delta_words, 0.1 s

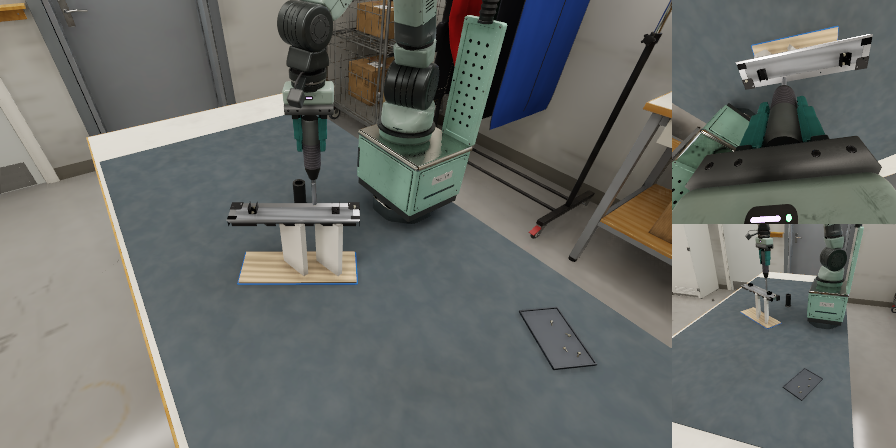R -51 368 697, 1 100 1, -100 1 -1, 37. Camera 1482, 0 65 76, 100 0 0

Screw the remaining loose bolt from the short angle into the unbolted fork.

R left 2 up 1 away 1 tipaway 0 close 36
